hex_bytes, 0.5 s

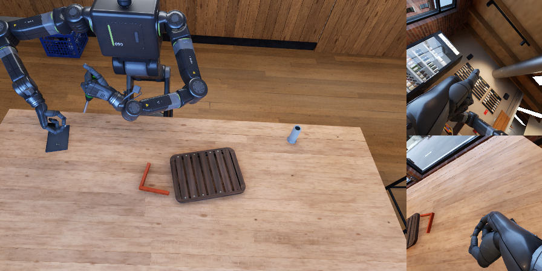R -545 979 776, 85 52 4, -27 51 -82, 0, tips 18 41 106, 19 54 107, 7 45 62, -10 43 56, -22 41 51. L -388 699 835, -49 -28 82, 67 49 56, 0, tips 65 -95 79, 22 -33 66, 5 -30 63, -11 -27 58, -27 -39 72. Base. Camera 1881, 4 79 61, 100 -6 0

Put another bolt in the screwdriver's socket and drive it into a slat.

8977B084D9E983163AFFF800800800800800800800800800800800800800800800800800800800800800FFF800800800800800800800800800800800800800800800800800800
